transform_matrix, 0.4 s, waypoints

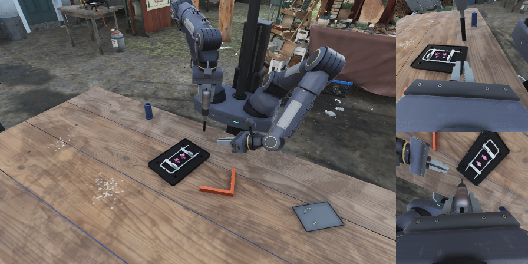R 427 -7 1046, 0 0 -100, 52 -86 0, 34. L 436 79 863, 1 -92 -38, -98 5 -17, 7. Base. Camera 1104 316 1474, -69 -36 -63, -48 88 2
right matrix: 0.857 0.515 -0.004 0.427 0.515 -0.857 -0.002 -0.007 -0.004 -0.001 -1.000 1.046; gripper: 0.034
left matrix: -0.174 -0.985 0.013 0.436 -0.379 0.054 -0.924 0.079 0.909 -0.165 -0.383 0.863; gripper: 0.007
base: 0.000 0.000 0.000

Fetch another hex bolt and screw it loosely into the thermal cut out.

right matrix: 0.857 0.515 -0.004 0.494 0.515 -0.857 -0.001 -0.032 -0.004 -0.001 -1.000 1.019; gripper: 0.000
left matrix: -0.495 -0.869 0.007 0.465 -0.559 0.312 -0.768 0.178 0.665 -0.384 -0.640 0.850; gripper: 0.009
